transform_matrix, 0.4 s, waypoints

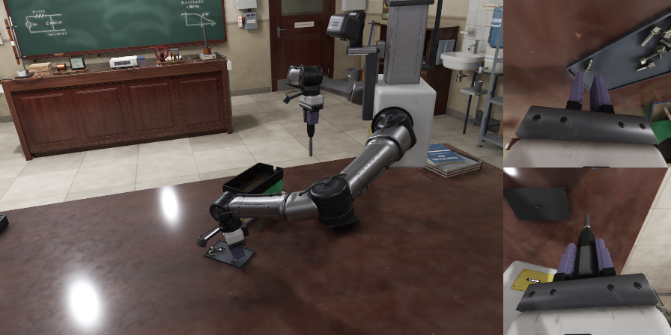R 315 -39 321, 0 1 -100, 55 -83 -1, 29. L 522 465 38, -13 -6 -99, 47 -88 0, 15. Base. Camera 248 1432 779, 19 -89 -41, -98 -19 -6
right matrix: 0.832 0.554 -0.003 0.315 0.554 -0.832 0.009 -0.039 0.003 -0.009 -1.000 0.321; gripper: 0.029
left matrix: 0.876 0.466 -0.127 0.522 0.461 -0.885 -0.065 0.465 -0.143 -0.002 -0.990 0.038; gripper: 0.015
base: 0.000 0.000 0.000

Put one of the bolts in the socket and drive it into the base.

right matrix: 0.832 0.555 -0.002 0.316 0.555 -0.832 0.010 -0.039 0.003 -0.009 -1.000 0.322; gripper: 0.000
left matrix: 0.860 0.489 -0.145 0.516 0.482 -0.872 -0.084 0.463 -0.168 0.003 -0.986 0.023
